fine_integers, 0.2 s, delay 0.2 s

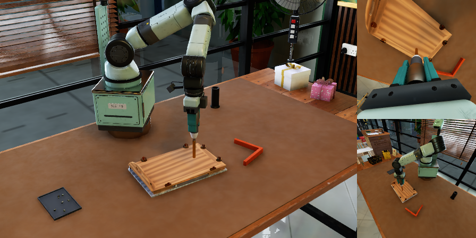R 330 -302 193, 0 0 -100, 13 99 0, 37. Camera 485 -1601 875, -14 88 -45, 99 15 -2
33036,-30208,19258,-2047,-31345,-24,3714

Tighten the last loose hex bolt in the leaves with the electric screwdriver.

36109,-30231,19174,-6807,-30657,-28,9
